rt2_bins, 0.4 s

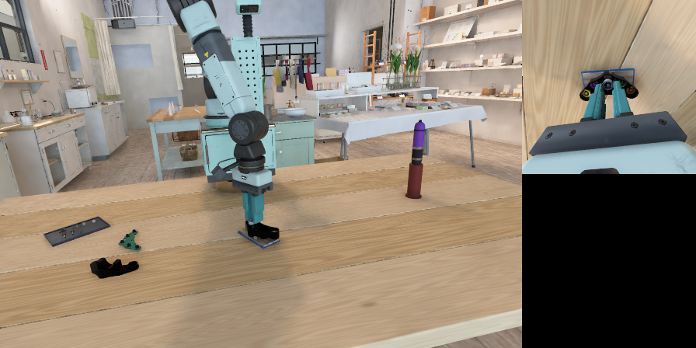R 432 -21 60, 0 -1 -100, -84 -54 0, 18. Camera 1149 -133 392, -94 18 -29, 20 98 -6

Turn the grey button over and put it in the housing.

0 128 128 119 128 128 128 213
